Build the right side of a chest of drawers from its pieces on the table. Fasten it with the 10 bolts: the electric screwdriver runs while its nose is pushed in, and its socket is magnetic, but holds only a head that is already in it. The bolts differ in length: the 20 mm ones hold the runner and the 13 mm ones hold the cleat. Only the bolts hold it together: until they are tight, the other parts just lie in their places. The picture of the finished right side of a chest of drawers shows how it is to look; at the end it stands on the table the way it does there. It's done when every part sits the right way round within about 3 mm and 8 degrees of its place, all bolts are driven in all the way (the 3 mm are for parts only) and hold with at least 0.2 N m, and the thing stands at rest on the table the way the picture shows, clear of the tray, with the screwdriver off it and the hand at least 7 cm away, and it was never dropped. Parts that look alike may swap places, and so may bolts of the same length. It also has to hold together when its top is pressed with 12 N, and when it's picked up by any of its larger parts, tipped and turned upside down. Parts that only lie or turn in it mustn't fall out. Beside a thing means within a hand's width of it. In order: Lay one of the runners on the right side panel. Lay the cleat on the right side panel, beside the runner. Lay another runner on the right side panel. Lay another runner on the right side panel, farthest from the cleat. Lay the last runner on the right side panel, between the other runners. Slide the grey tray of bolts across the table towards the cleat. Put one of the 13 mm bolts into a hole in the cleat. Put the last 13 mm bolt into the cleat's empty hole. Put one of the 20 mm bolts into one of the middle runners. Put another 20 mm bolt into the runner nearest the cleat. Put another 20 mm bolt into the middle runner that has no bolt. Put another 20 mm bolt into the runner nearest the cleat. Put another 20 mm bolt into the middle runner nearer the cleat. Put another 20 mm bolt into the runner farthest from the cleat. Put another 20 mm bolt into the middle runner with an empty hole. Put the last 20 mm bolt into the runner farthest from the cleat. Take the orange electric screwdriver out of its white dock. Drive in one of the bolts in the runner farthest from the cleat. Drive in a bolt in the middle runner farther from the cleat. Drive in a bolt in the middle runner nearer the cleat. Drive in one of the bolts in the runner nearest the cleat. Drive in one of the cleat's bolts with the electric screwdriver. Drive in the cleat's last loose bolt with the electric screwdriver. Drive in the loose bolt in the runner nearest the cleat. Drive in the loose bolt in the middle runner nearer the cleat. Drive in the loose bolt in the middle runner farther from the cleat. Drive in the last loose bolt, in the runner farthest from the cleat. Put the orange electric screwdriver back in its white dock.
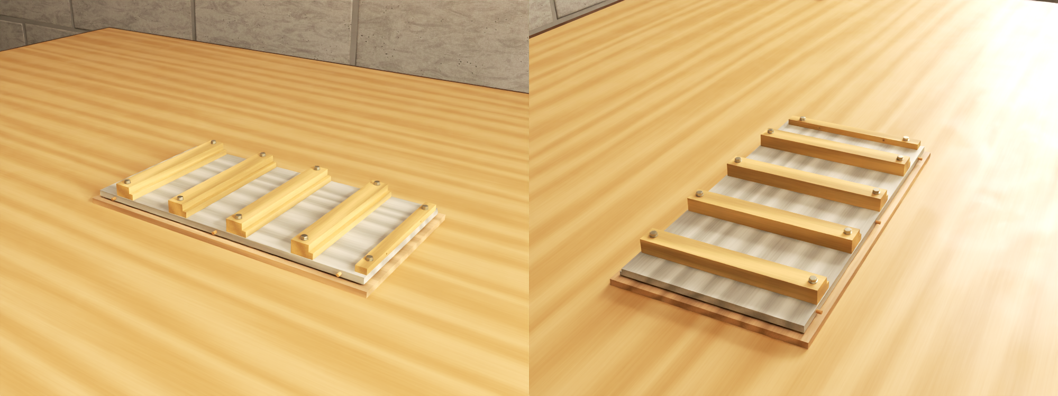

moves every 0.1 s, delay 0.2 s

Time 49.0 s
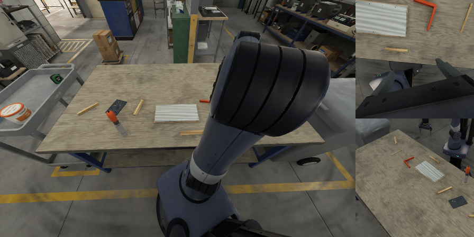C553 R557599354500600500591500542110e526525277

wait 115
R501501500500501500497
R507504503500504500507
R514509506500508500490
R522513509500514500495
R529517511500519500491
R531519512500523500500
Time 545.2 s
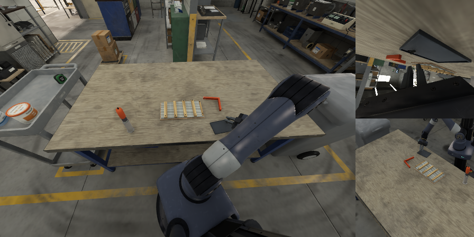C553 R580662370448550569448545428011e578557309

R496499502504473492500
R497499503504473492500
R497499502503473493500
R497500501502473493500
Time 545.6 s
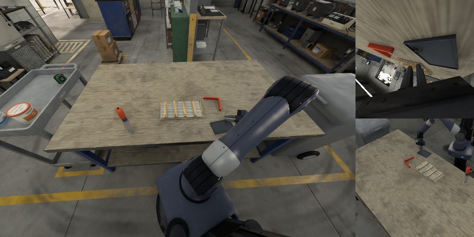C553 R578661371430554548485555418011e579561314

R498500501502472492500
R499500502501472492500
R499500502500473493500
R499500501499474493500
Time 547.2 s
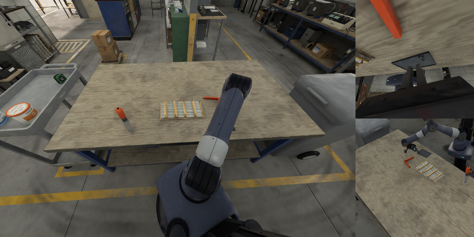C553 R581662376484574434598517495011e558579346

R503505506492488489500
R502512500
R501514497
R501508497500500500500
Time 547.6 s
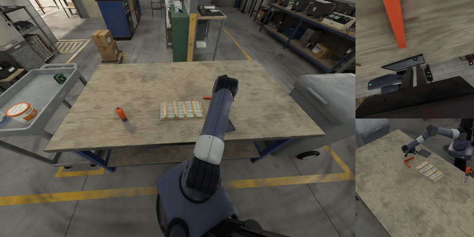C553 R583663379512564424599500516011e550585353

hold
hold
hold
hold
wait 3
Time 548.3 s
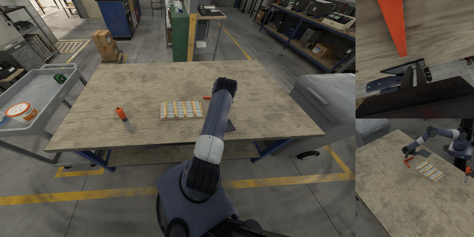C553 R583667378512564424599500516011e550588354

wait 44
R501497499500498500500
R503494500500494500500
R504490502500490500500
R505488503500486500500
R506491502501485500500
R507496501501486500500
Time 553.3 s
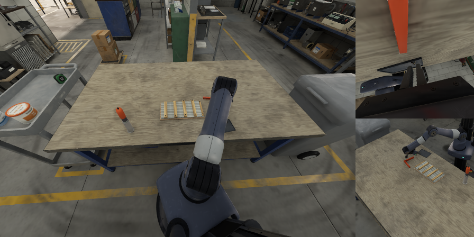C553 R584664379518564425597500524011e549585353

R506502499500490500500
R503508498
R501508497
R500504498
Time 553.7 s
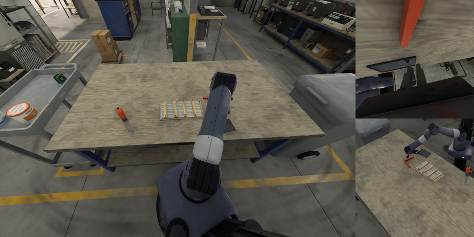C553 R587663380532564431591500542011e546580352

hold
hold
hold
hold
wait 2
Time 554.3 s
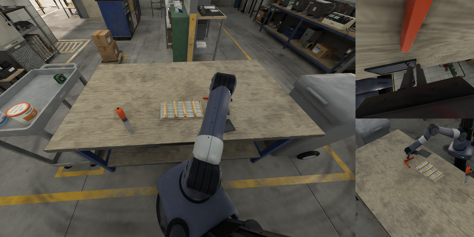C553 R587665379533564431590500543011e546581353

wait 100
R496500498500507500500
R491501497500515500500
R490501497500517500500
R490501497500515500500
R493501498500510500500
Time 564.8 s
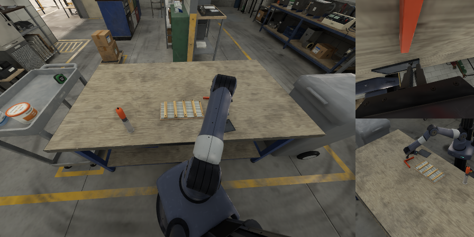C553 R585665379523564427596500529011e547583353

R497500499
hold
hold
hold
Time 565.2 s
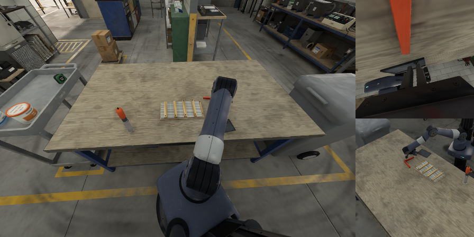C553 R582666378514564424598500518011e549586354

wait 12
R500501496
R502503490
R503504486
R502505484
R501506487501501500500
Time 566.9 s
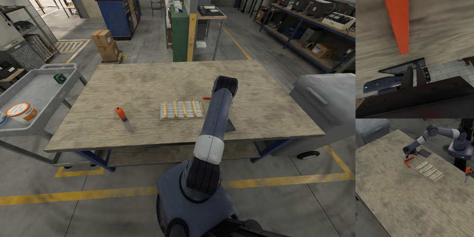C553 R583667376514564424598500518011e549585353

R501506491
R501505494500500500500
R500504497
R500502499
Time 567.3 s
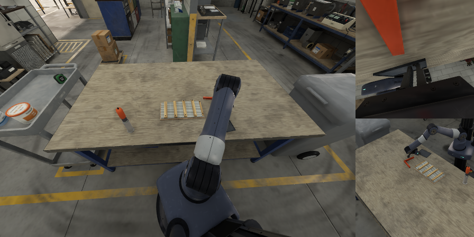C553 R584670371513564425598500517011e551582351

R500502499
R500501499500500500489
hold
hold
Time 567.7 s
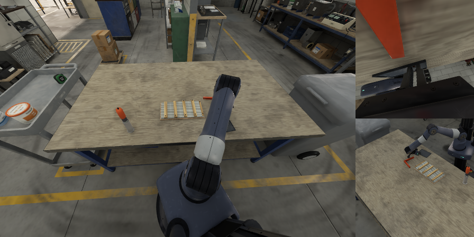C553 R584670371514564425598500518011e551583352

hold
hold
hold
hold
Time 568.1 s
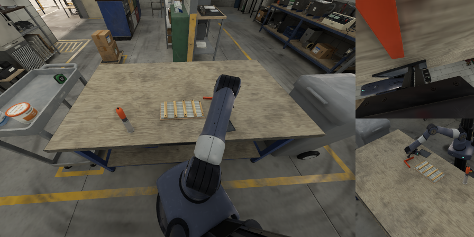C553 R584670371514564424598500518006e551583352

hold
hold
hold
hold
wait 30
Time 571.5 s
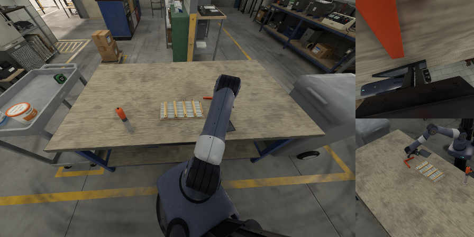C553 R584670371514564424598500518006e551583352

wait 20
R500500499
R500495499
R500490498
R499487498
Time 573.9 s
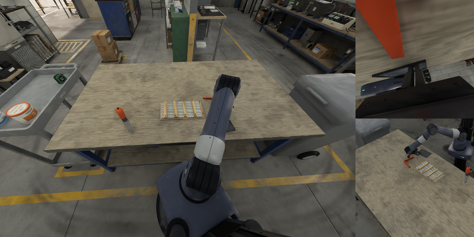C553 R584670371514564425598500518006e551583352

R499487499
R499492499
hold
hold
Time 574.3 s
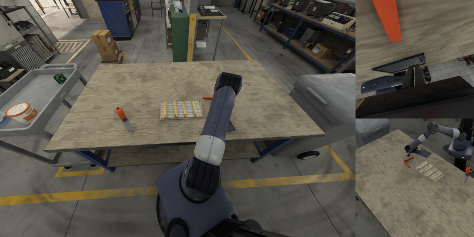C553 R584665370514564425598500518006e550579350

R500499500
hold
hold
hold
hold
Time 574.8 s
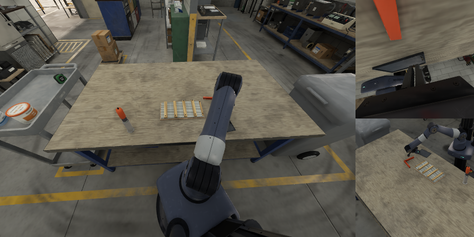C553 R584665370514564425598500518006e550579350

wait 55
R499499499
R493498503502499502500
R484496508503497505500
R474492512506495510500
R465489516509494514500
R461488518511492516500
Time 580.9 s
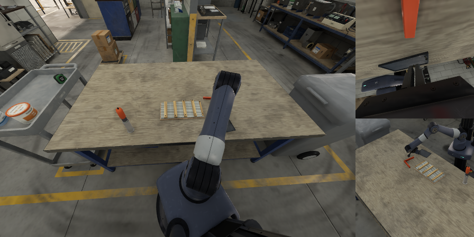C553 R579664373512567427598505521006e548578350

R462490518512491517500
R463490518514491519500
R464489518515490519500
R464490517515490518500
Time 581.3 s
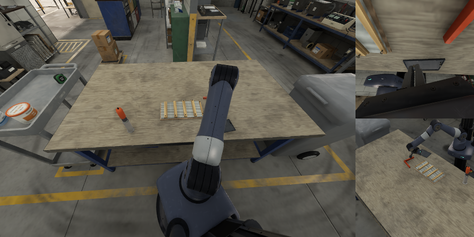C553 R563660381502581441591523535006e542569347

R463491517516490518500
R464492517517490518500
R465494517518491517500
R464495517519491516500
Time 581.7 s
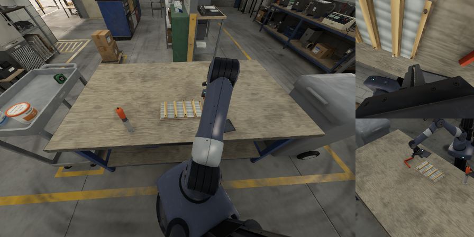C553 R547656389487591461575535556006e537560342

R462495517520491515500
R461496517520492514500
R459497518521493513500
R458499519520494511500
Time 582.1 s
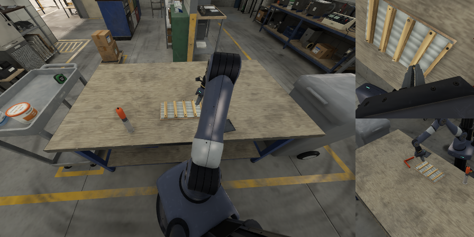C553 R531654397469594484558532575006e534554337

R455501521520495510500
R454501522519497509500
R452501522518498507500
R455505520514498505500
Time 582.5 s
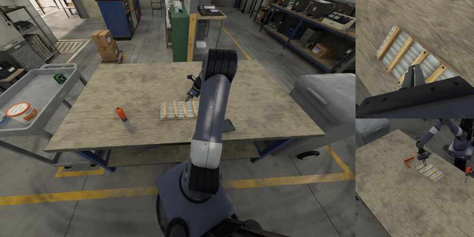C553 R512654406455589508548516587006e529550335

R462510517510499504500
R478513511506500502500
R493513504
R500509501
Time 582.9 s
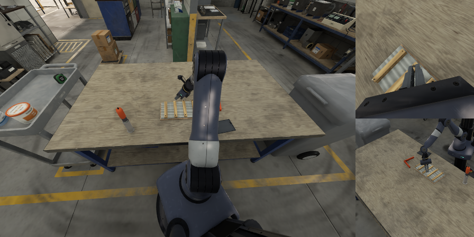C553 R496659414449583522543503590006e526554337

hold
hold
hold
hold
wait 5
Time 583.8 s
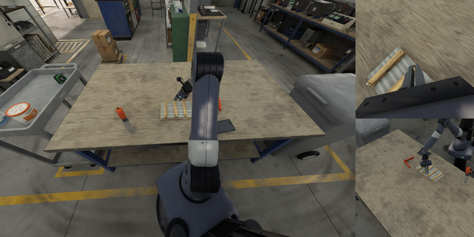C553 R494660415449583524545502589006e522554339

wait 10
R500501498501500500500
R500503498502500499500
R499503498
R500503499
R500503499
R500502499
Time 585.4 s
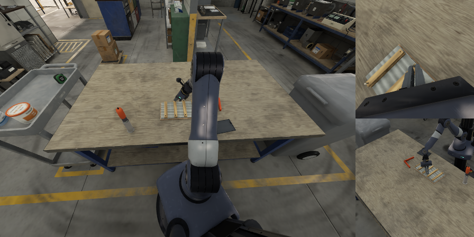C553 R494661415450583526545500589006e522554339

R500501499
R500501499
R501501499
hold
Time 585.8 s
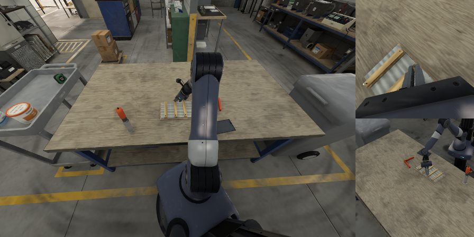C553 R494662415450583525545500589006e522554340

R500500499
R499501499
R500501499
hold
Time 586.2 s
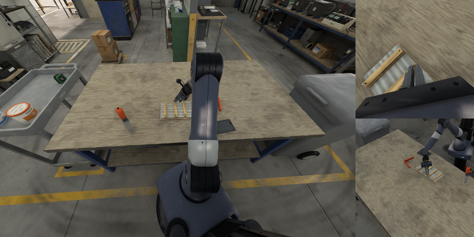C553 R494663415450583526545500589006e522555340

R501500499
R500500499
R500500499
hold
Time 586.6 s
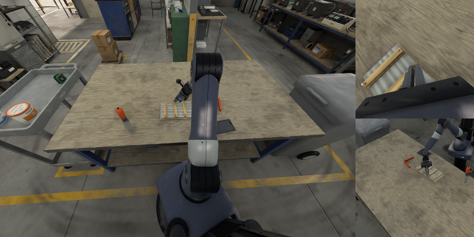C553 R494663415450583526545500589006e522555340

hold
hold
hold
hold
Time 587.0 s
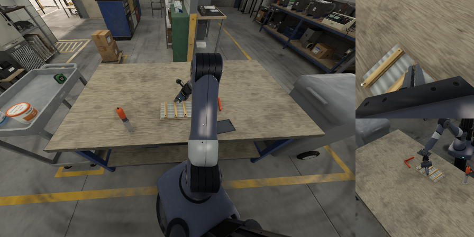C553 R494664415450583526545500589006e522555340

hold
hold
hold
hold
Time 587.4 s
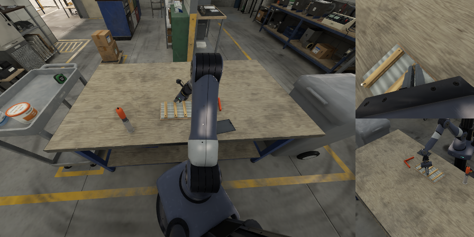C553 R494664415450583526545500589006e522555340

hold
hold
hold
hold
hold
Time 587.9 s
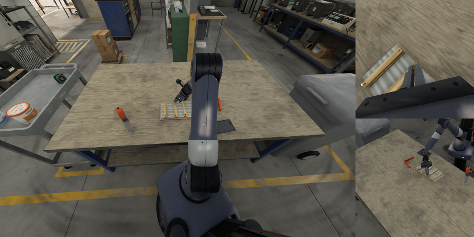C553 R494664415450583526545500589006e522555340

hold
hold
hold
hold
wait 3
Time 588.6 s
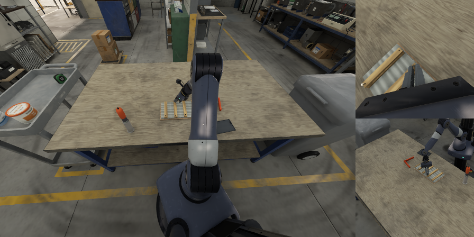C553 R494664415450583526545500589006e522555340

hold
hold
hold
hold
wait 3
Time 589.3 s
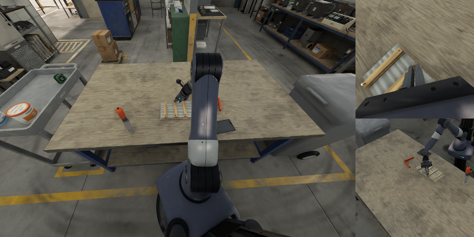C553 R494664415450583526545500589006e522555340

hold
hold
hold
hold
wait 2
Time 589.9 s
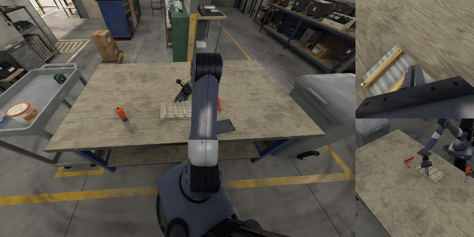C553 R494664415450583526545500589006e522555340

hold
hold
hold
hold
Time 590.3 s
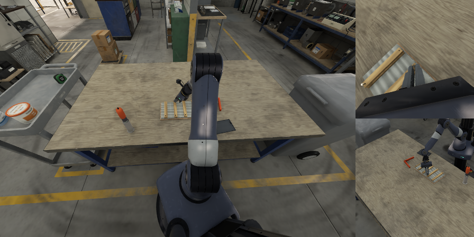C553 R494664415450583526545500589006e522555340

hold
hold
hold
hold
hold
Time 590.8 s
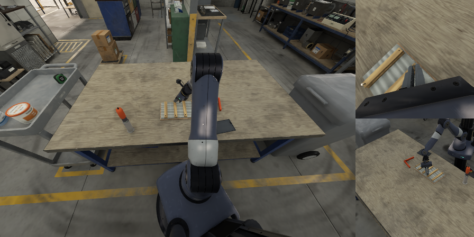C553 R494664415450583526545500589006e522555340

hold
hold
hold
hold
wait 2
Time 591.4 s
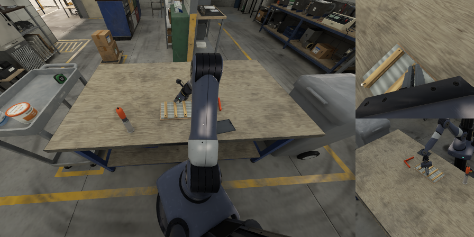C553 R494664415450583526545500589006e522555340

hold
hold
hold
hold
hold
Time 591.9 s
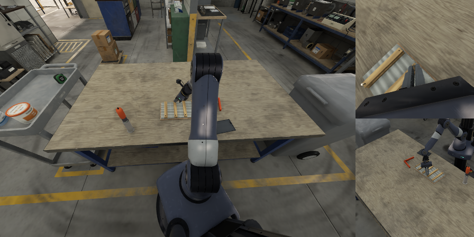C553 R494664415450583526545500589006e522555340

hold
hold
hold
hold
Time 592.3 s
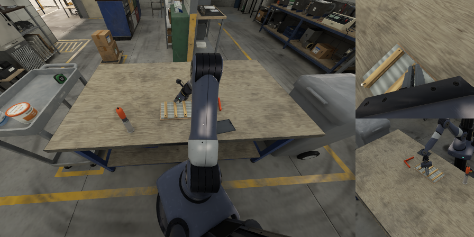C553 R494664415450583526545500589006e522555340

hold
hold
hold
R500500499
R501501499
